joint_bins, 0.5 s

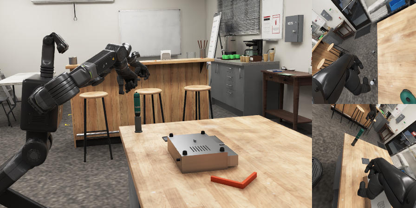R joints 136 67 -96 110 122 -75 -14, 419 -231 1064, 0 0 -100, 49 87 -1, 17, tips 17 24 106, 17 70 108, 6 43 74, -10 40 66, -21 39 59. L joints 103 49 -60 94 57 -108 60, 569 327 1055, 0 0 -100, -87 -50 0, 17, tips 17 -24 107, 17 -69 108, 7 -44 74, -10 -40 66, -21 -39 60. Torso joints 188. Base. Camera 306 -1760 1303, 16 97 -19, 98 -17 -4

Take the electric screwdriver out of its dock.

128 128 128 128 128 128 128 255 128 100 142 130 154 142 126 177 169 125 171 174 123 166 166 128 128 128 128 128 128 128 45 128 128 128 128 128 128 128 128 128 128 128 128 128 128 128 128 128 128 128
